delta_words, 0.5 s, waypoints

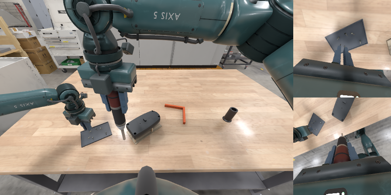R -82 207 214, 0 100 0, 98 0 -17, 34. L -289 444 317, 0 100 0, 99 0 -17, 9. Base. Head 0 39. Camera 1276, 0 63 78, 100 0 0

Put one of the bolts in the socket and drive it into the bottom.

R up 1 close 34 L left 24 down 39 away 7 cw 23 open 1
